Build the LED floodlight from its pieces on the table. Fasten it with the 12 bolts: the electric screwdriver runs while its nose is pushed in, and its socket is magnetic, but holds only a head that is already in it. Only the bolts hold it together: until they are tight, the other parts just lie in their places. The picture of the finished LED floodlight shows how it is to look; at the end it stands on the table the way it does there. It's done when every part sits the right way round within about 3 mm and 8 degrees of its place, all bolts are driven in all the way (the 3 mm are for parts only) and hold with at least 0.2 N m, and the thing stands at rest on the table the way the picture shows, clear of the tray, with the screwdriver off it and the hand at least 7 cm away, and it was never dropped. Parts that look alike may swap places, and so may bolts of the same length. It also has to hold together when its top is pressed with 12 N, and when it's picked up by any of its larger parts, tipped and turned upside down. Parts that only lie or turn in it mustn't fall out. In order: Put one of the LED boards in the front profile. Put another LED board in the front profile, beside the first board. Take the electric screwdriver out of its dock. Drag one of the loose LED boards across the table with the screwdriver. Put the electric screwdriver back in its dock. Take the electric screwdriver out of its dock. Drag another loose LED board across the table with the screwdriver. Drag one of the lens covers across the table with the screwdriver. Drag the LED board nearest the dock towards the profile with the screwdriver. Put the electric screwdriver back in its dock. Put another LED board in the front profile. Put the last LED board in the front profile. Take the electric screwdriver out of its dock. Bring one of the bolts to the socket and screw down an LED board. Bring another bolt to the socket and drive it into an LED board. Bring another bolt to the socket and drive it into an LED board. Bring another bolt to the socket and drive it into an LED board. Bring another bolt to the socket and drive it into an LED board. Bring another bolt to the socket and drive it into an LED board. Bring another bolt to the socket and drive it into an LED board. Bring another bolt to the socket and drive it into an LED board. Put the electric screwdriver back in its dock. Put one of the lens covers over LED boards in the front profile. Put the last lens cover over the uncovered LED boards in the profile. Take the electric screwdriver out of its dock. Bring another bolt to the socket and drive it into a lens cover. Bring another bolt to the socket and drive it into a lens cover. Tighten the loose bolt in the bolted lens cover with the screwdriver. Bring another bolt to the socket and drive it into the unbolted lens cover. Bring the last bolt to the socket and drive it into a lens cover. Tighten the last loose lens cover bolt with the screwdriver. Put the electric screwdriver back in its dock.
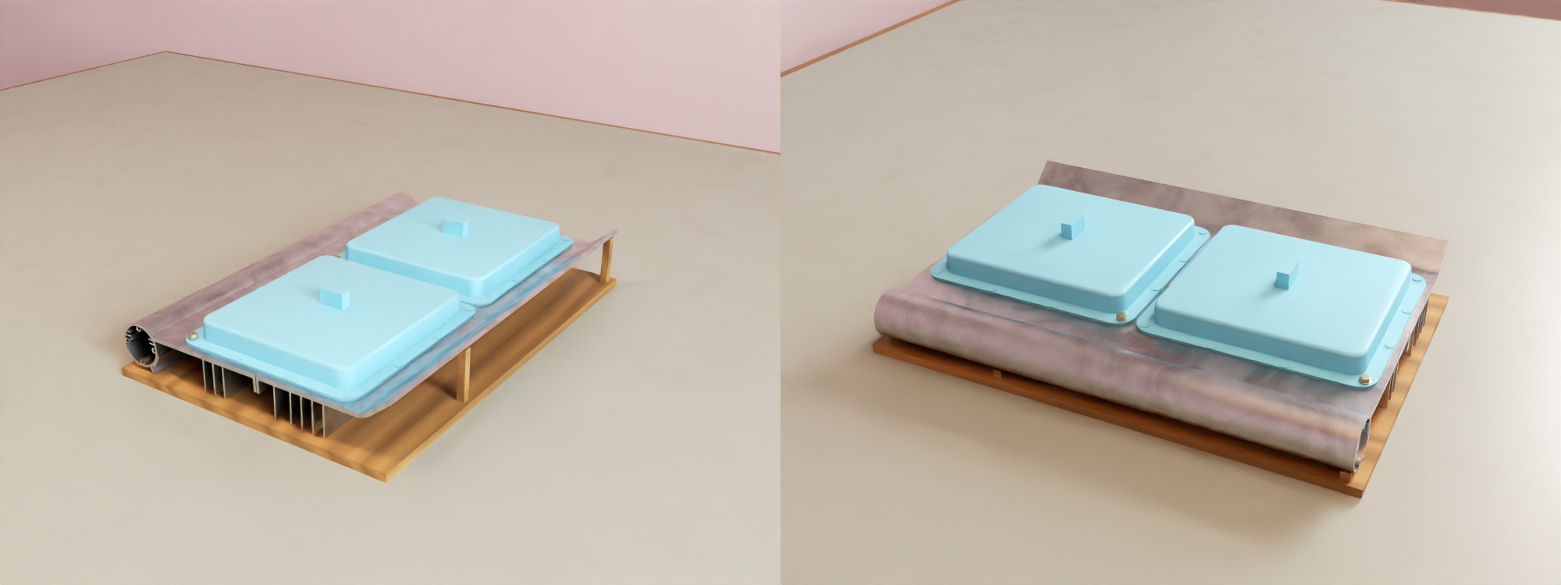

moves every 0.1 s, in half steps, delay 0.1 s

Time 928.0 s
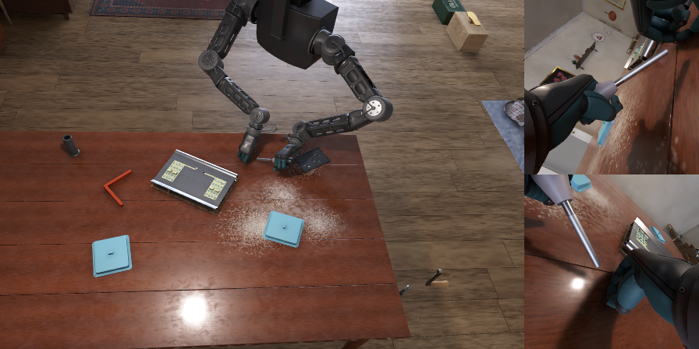C553 R513855532490599504460500408000t518539607i519556608m507543574r490540566e467790620 L551843504495573432570551550000t536437603i520465572m505466571r491469565e640763531

Rt500503500
Rt500501500
Rt500501498i500499499m500500499
R501502502t500502498i500498499m500500497r500500497 Lm500488487
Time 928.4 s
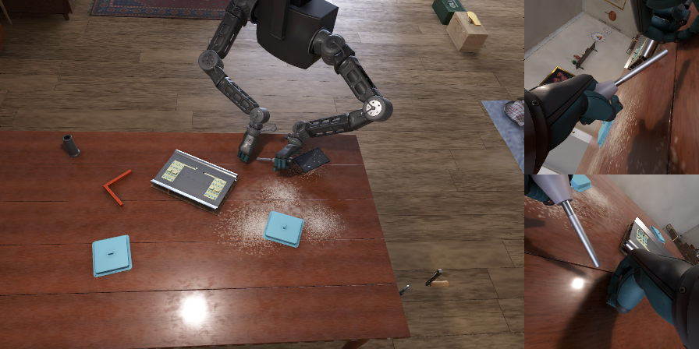C553 R513855533490599504460500408000t518540607i519553608m506543574r490540566e466790620 L551843504495573432570551550000t536437603i520465572m505466571r491469565e640763531

R501498502t500503498i500497498
R501490502i500497499m500500497r500500497
R500480500m500500497r500500497
R499478498m500500497
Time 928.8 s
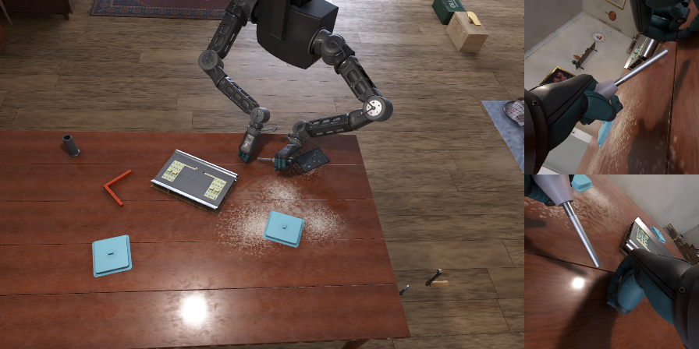C553 R514854533490599504460500408000t518539606i519553608m507543570r490540562e466790620 L551843504495573432570551550000t536437603i520465572m505466571r491469565e640763531

R500480500m500500497r500501498
R500486500m500501498
R500494500r500501499
hold
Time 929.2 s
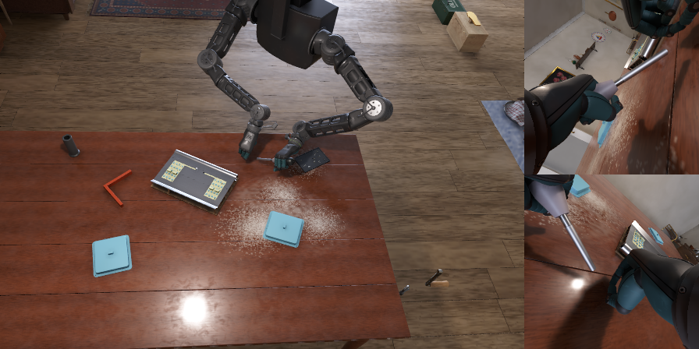C553 R513850533490599504460500408000t518539606i519552608m507544567r490541560e465789620 L551843504495573432570551550000t536437603i520465572m505466571r491469565e640763531

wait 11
Ri501497498
Rt501502499
Rt500502499
hold
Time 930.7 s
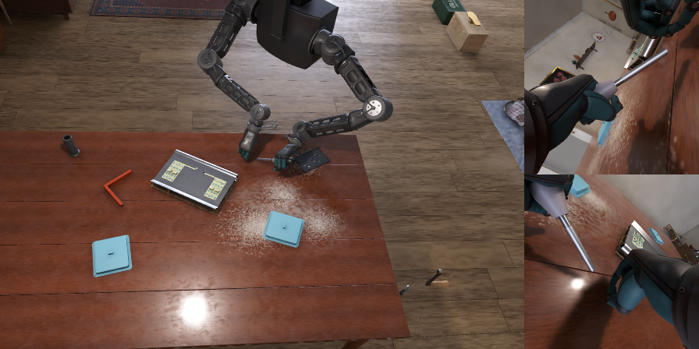C553 R513850533490599504460500408000t518539606i520552608m507544567r490541559e465789620 L551843504495573432570551550000t536437603i520465572m505466571r491469565e640763531

hold
Lm501488487
hold
hold
Li501490486m500488487
hold
hold
hold
hold
hold
Li502490486m499488487
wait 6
Rt500502500 Lm500488487
hold
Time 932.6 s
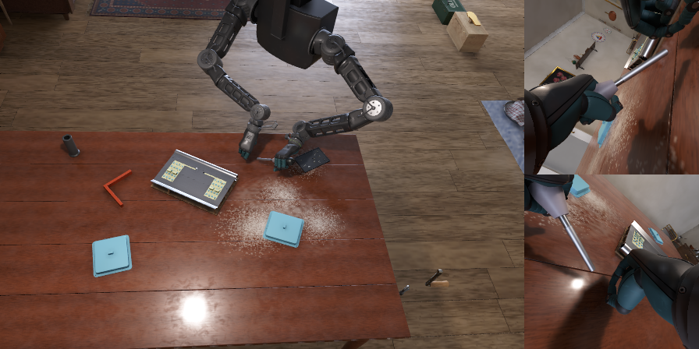C553 R513850533490599504460500408000t518539606i520552608m507544567r490541559e465789620 L551843504495573432570551550000t536437603i519465572m505466571r491469565e640763531

hold
R496494502504496503500i500496497
R493482508512488505500i500496498e486478491
R484478516524474507500
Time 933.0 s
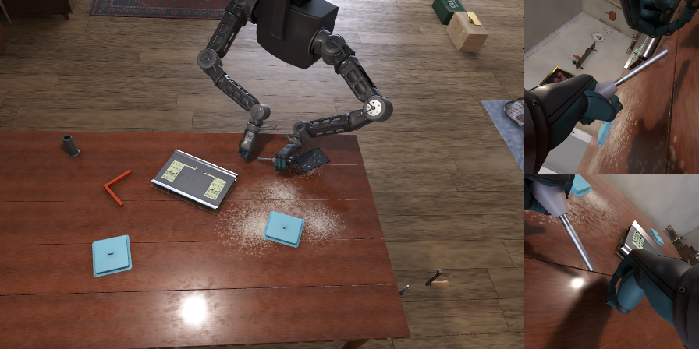C553 R513850534489599506462502407000t518539607i519551607m507544567r490541559e465789620 L551843504495573432570551550000t536437603i519465572m505466571r491469565e640763531

R472484524541458512500t500504498i500498500
R464494531550446512500
R465500532551438506500
R469504531547434499500
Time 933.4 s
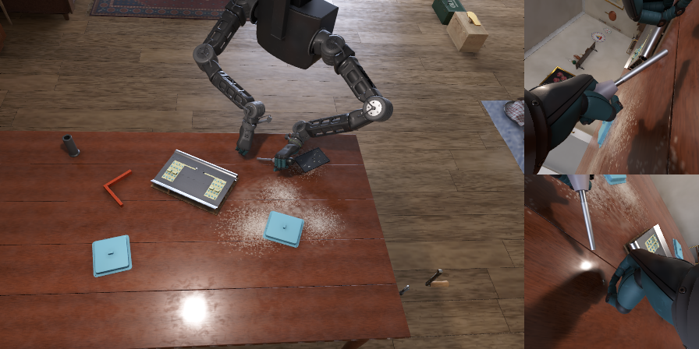C553 R506847541473591532499533406000t517540607i519551607m507544567r490541559e460780617 L551843504495573432570551550000t536437603i519465572m505466571r491469565e640763531

R473508530543432495500
R478504526537428489500
R481496524533426482500
R483490518528426476500 Lr498488485
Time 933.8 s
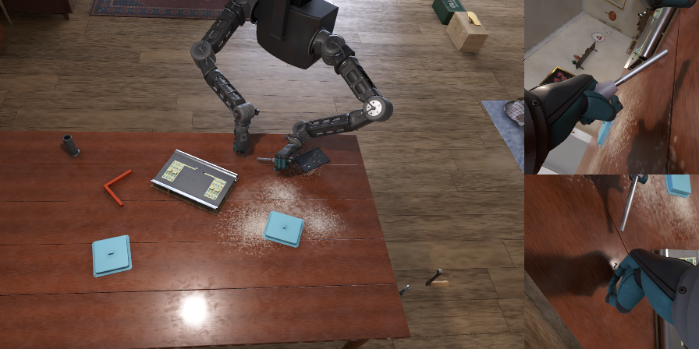C553 R501847547461583539541554426000t517540607i519551607m507544567r490541559e458778618 L551843504495573432570551550000t536437603i519465572m505466571r491469565e640763531

R485494515521426472500e493496504
R490498510512426468500
R493500504505426463500
R496500500499428460500 Lm501488487r499488486
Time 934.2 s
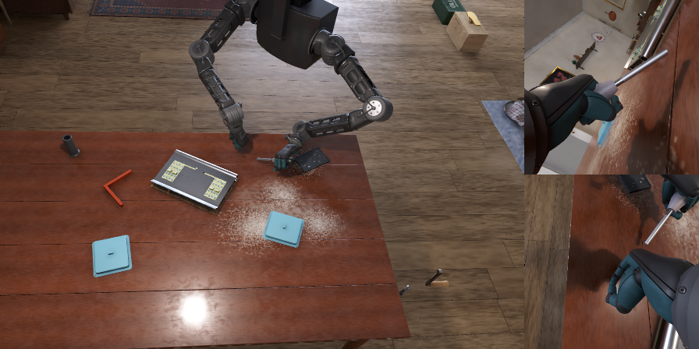C553 R498846549461587528582547468000t517540607i519551607m507544567r490541559e456777619 L551843504495573432570551550000t536437603i519465572m505467571r491470565e640763531

R498500496492430456500
R501504493485434456500
R503514489480436454500
R506522485475446459500
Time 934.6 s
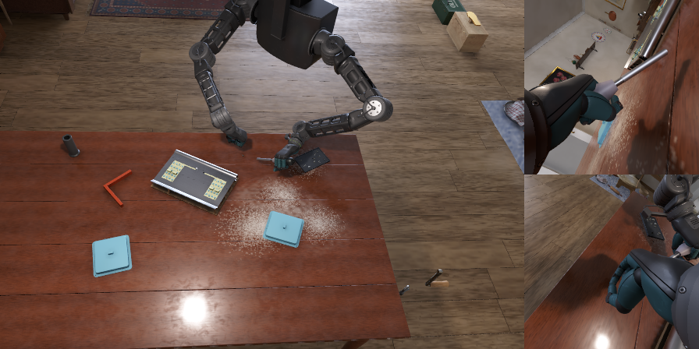C553 R499847548482598506598517513000t517540607i519551607m507544567r490541559e457782621 L551843504495573432570551550000t536437603i520465572m506467571r491470565e640763531

R507528487477462467500 Lm500488487
R503530494484476479500
R502528499
R500518500e505500497
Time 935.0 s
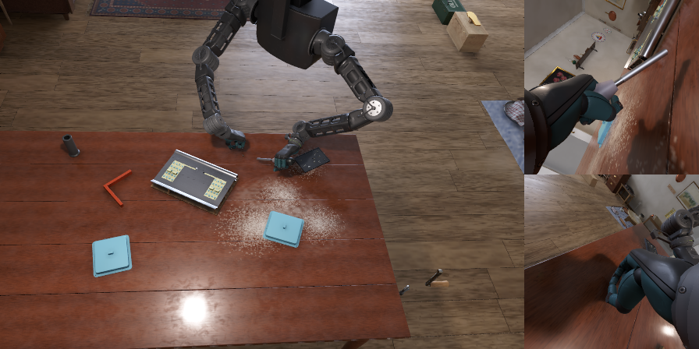C553 R500854545504599490593500537000t517540607i519551607m507544567r490541559e461788622 L551843504495573432570551550000t536437603i520465572m506467571r491470565e640763531

R500508500t501499499i500503500m500500502r500500503 Lm499488487
Rt500495500i499507500m499501504r500499505
Rt500494500i499508500m499499506r500499506
hold
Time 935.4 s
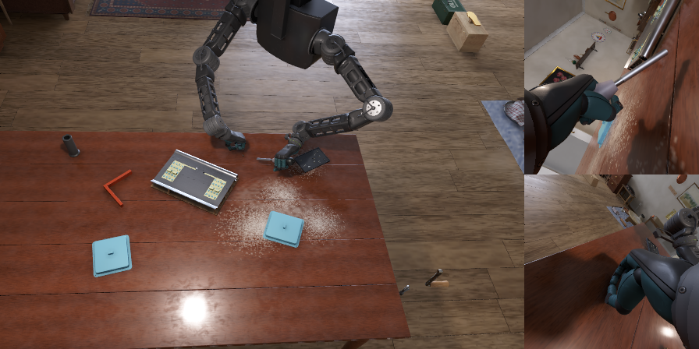C553 R501855545504599490593500537000t517536606i519557607m506544571r490540564e461787622 L551843504495573432570551550000t536437603i520465572m505467571r491470565e640763531

R500500500m500499503
Rt500499500
hold
hold
hold
Lr499488487
hold
hold
hold
Lm500488487
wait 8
R498492501503502501500
R496476502504504503500
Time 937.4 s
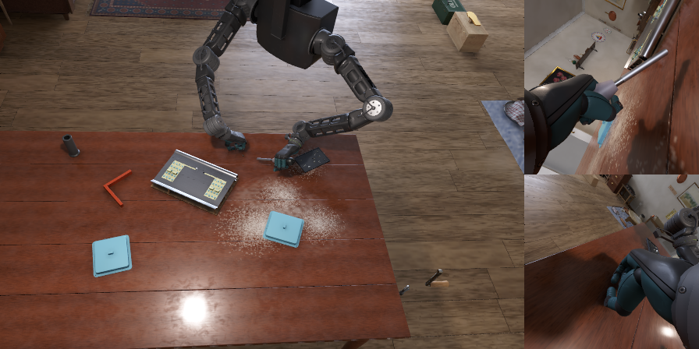C553 R500855545504599490593500537002t517534606i518560607m506543574r490540566e461787622 L551843504495573432570551550000t536437603i520465572m505466571r491469565e640763531

R492464511511514512500 Lm501487487
R488462525524534528500
R485472535533552539500
R483486536530560543500e472474506
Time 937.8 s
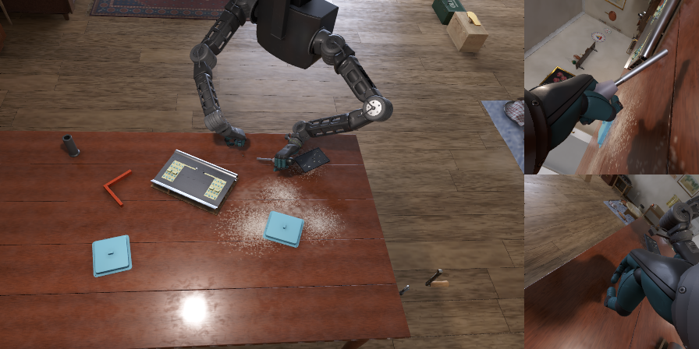C553 R498848550489599503597510520003t517534606i518560607m506543574r490540566e455783623 L551843504495573432570551550000t536437603i520465572m506466571r491469565e640763531

R482498535527564545500
R485500531521568543500 Lm500487487
R489502526514570542500
R492502523508572539500
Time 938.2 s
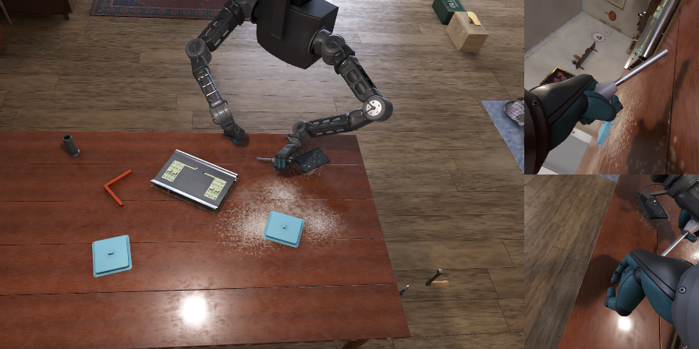C553 R494847557468590529591537483003t517534606i518560607m506543574r490540566e452780624 L551843504495573432570551550000t536437603i520465572m506466571r491469565e640763531

R493502517502574538500 Lm499487487
R496500514496576534500e487488505
R500500509489576531500
R502500504484576529500
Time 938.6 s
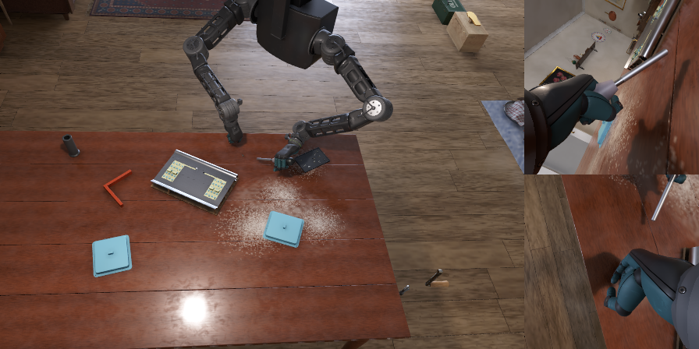C553 R493847562467580551551560438003t517534606i518560607m506543574r490540566e448777626 L551843504495573432570551550000t536437603i520465572m505466571r491469565e640763531

R504500498478576526500
R505498493473576521500
R503498489468576517500
R502498487464574513500e495512512
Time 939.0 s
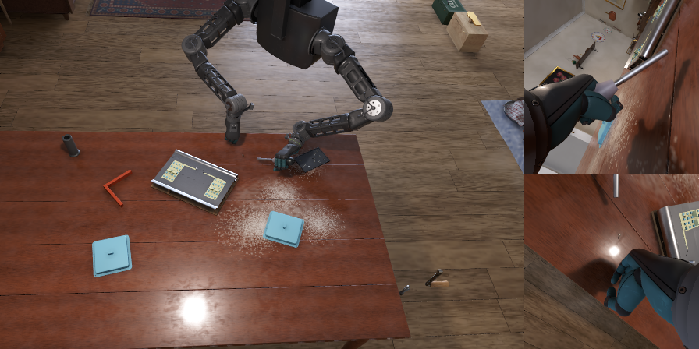C553 R494847562482584551497552414003t517534606i518560607m506543574r490540566e447779629 L551843504495573432570551550000t536437603i520465572m505466571r491469565e640763531

R506496485459572508500
R507496483456570503500
R506498481453568498500
R503500480450568495500
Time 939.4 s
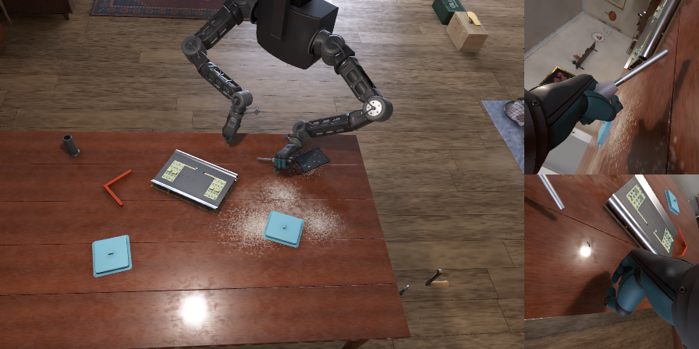C553 R495846558498595532454527415003t517534606i518560607m506543574r490540566e446782631 L551843504495573432570551550000t536437603i520465572m505466571r491469565e640763531

R503502480448564492500e509536525
R506504481448560487500
R505512484454548486500
R502522492470532491500
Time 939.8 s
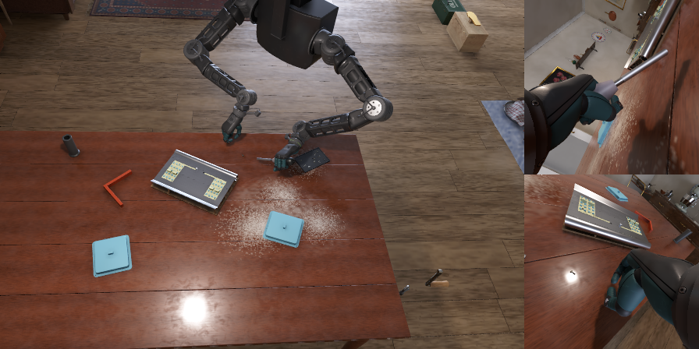C553 R496847552510599492420504441003t517534606i518560607m506543574r490540566e448790637 L551843504495573432570551550000t536437603i520465572m505466571r491469565e640763531

R501522497484516495500
R501512497 Lm500487487
R499504498
hold
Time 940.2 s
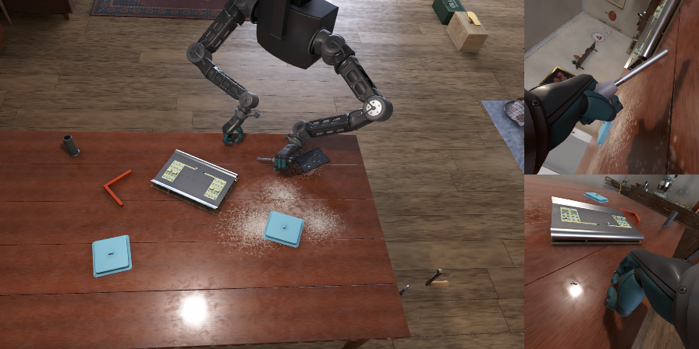C553 R497850551513596476411500453003t517534606i518560607m506543574r490540566e451796640 L551843504495573432570551550000t536437603i520465572m505466571r491469565e640763531

R500500500500500500500
hold
hold
hold
hold
hold
hold
hold
hold
hold
hold
hold
Lm501487487
hold
hold
hold
hold
Lm500487487
hold
hold
Lm499487487
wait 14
R496500505
R491500516
R490502519
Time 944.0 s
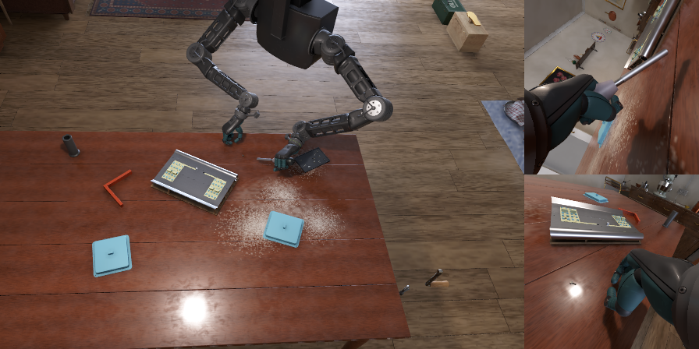C553 R496850552513596476411500454003t517534606i518560607m506543574r490540566e450796642 L551843504495573432570551550000t536437603i520465572m505466571r491469565e640763531

R494502510e491494505
R498500501 Lm500487487
hold
hold
